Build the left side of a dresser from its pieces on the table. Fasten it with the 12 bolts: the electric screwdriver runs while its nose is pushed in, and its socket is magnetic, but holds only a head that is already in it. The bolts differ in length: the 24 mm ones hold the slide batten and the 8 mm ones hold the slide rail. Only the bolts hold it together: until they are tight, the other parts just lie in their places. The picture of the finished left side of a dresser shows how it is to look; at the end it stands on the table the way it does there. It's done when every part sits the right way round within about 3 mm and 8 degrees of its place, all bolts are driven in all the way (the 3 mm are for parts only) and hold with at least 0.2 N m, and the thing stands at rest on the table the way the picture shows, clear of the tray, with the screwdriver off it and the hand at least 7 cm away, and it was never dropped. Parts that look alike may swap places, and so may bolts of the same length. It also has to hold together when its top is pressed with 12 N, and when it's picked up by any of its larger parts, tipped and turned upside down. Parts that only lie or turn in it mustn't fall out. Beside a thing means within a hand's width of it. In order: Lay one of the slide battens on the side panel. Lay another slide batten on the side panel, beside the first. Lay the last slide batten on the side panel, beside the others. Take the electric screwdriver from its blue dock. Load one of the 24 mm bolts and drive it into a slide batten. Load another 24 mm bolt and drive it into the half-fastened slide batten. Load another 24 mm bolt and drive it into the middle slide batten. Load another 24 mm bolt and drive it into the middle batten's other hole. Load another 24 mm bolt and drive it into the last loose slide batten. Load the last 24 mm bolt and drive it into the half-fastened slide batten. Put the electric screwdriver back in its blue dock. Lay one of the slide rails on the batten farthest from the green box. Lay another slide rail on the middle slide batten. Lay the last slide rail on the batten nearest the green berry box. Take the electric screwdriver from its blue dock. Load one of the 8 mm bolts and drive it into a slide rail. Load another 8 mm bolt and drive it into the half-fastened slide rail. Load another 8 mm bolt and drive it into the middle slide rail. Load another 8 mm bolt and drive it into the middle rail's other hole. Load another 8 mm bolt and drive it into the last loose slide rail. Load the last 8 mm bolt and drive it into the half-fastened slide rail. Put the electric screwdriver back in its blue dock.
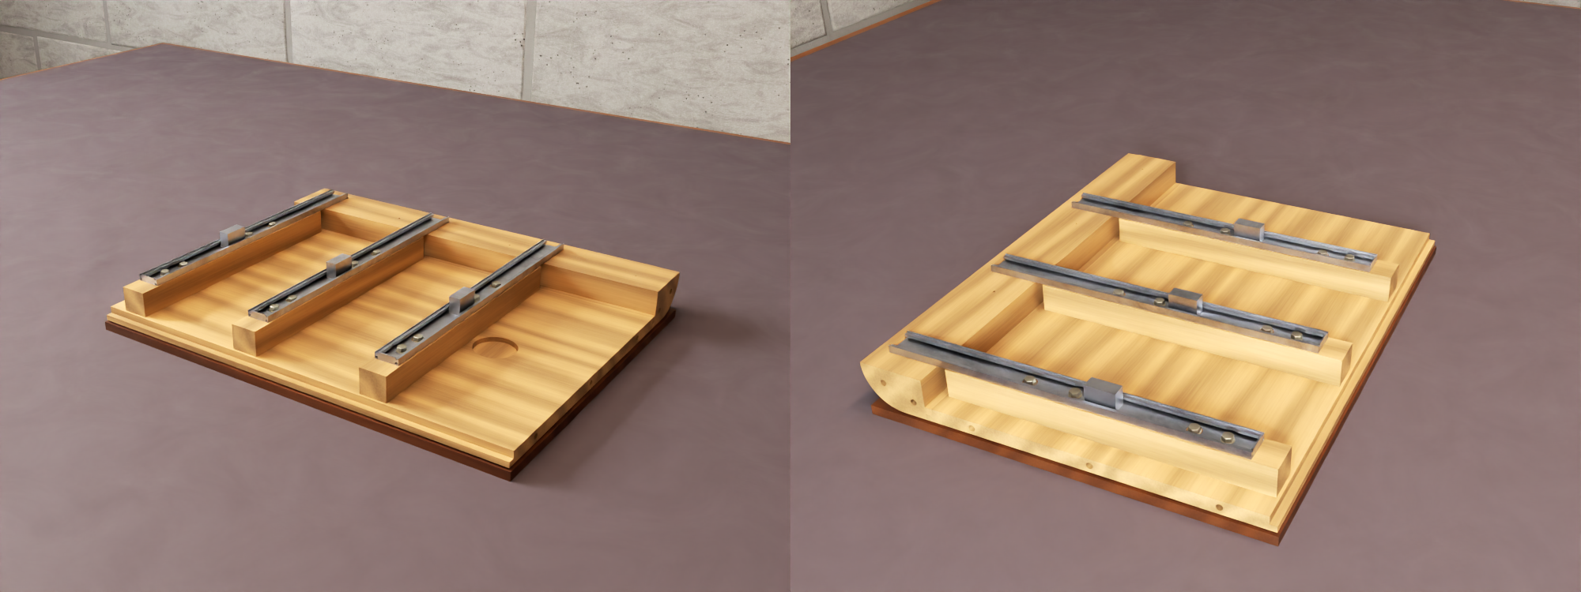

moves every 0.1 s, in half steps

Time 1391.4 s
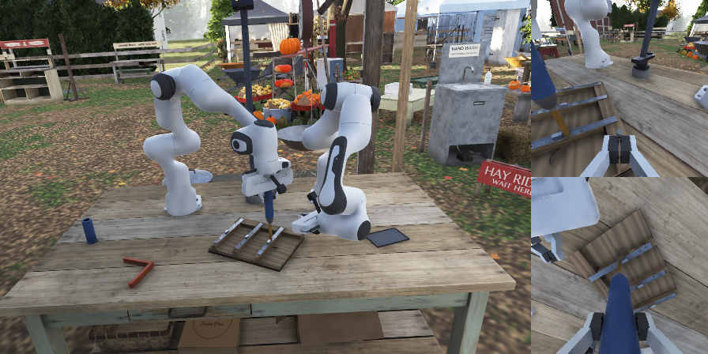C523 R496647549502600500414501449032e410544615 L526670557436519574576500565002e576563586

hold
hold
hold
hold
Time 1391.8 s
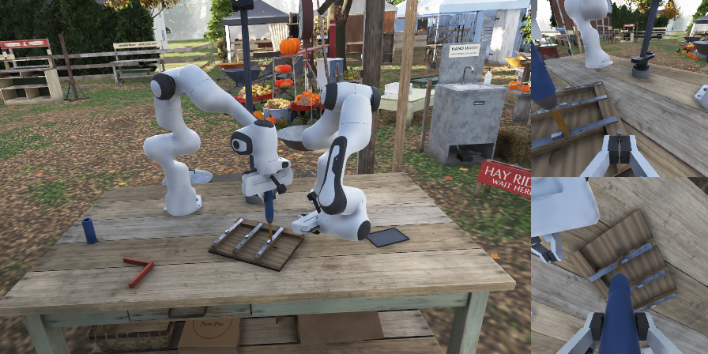C523 R496647549502600499414501449032e410544615 L526670557436519574576500565002e576563586

hold
hold
hold
hold
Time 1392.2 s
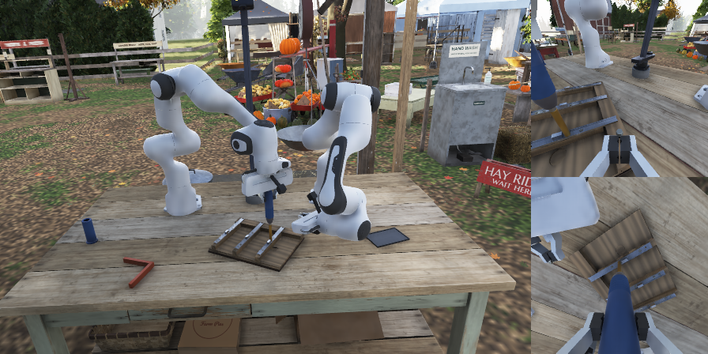C523 R496647549502600499414501449032e410544615 L526670557436519574576500565002e576563586

hold
hold
hold
hold
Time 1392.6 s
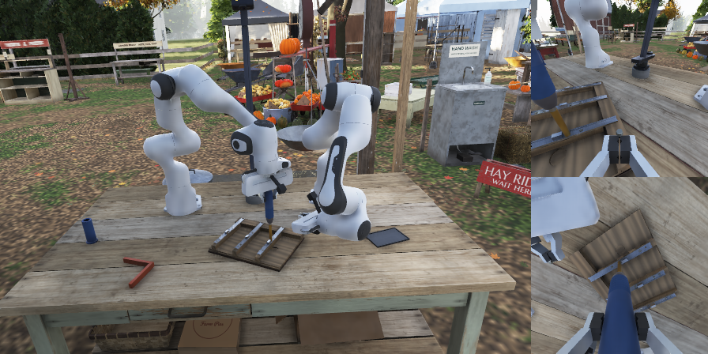C523 R496647549502600499414501449032e410544615 L526670557436519574576500565002e576563586

R498506500
R498496500
R498486502
R498478502
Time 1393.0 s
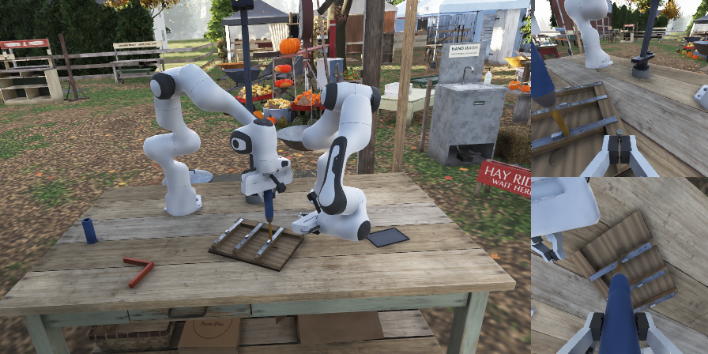C523 R495645549502600499414502449032e410544615 L526670557436519574576500565002e576563586

R502460500500498502500
R512434501500492502500
R526420505500484500500
R547418511500476500500
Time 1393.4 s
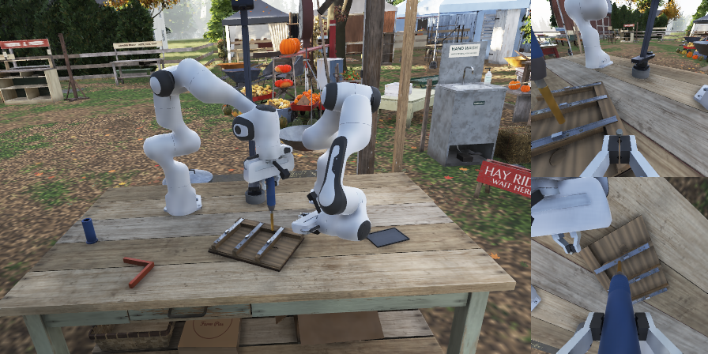C523 R498634549502600499417501444032e408542619 L526670557436519574576500565002e576563586

R565426515500472500500
R578432521500468500500
R582438519500468500500
R584444520500470498500
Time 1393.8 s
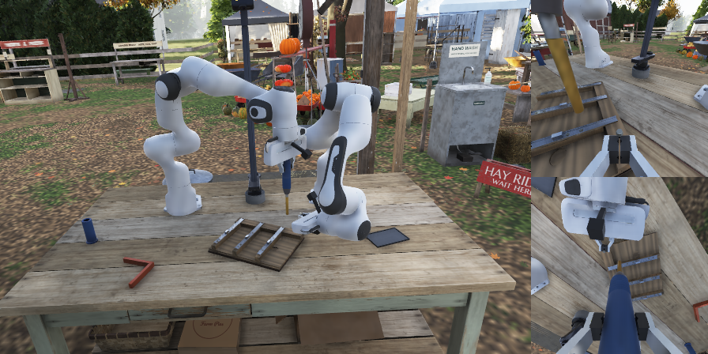C523 R516618554501600500434501425032e413544616 L526670557436519574576500565002e576563586

R577456517500476498500
R557486512500484498500
R535516508500490500500
R516526504
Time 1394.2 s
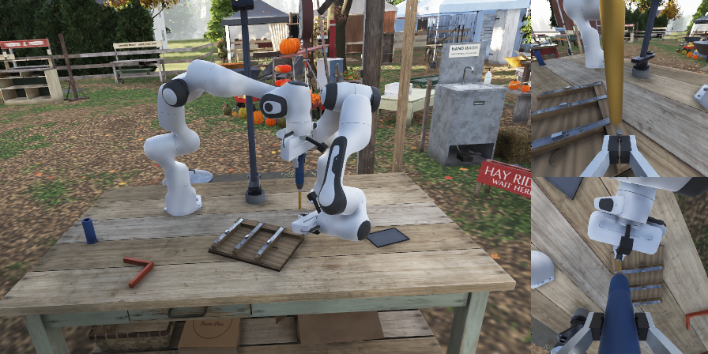C523 R526616556501600500443501418032e419549612 L526670557436519574576500565002e576563586

R504520502
R498510500
R498506498
R500502498
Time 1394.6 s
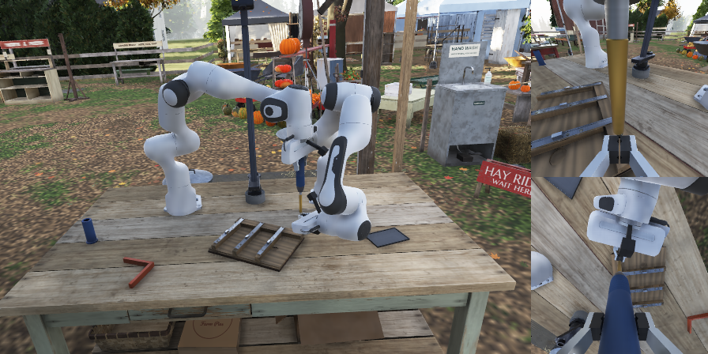C523 R526619556502600500443501418032e420549611 L526670557436519574576500565002e576563586

R500502500
hold
R500500500
R500502500
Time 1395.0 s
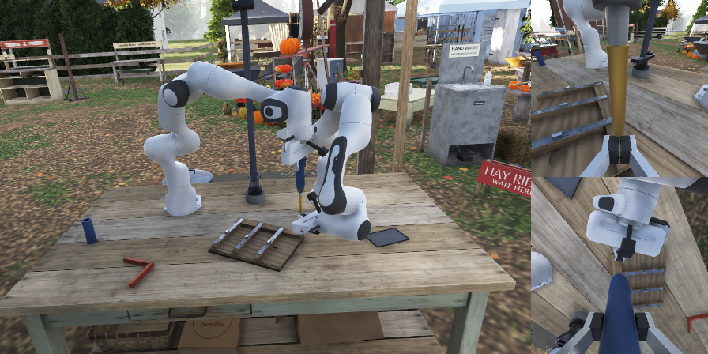C523 R526620556502600500443501418032e420550611 L526670557436519574576500565002e576563586

hold
hold
R500500500500498500500
hold
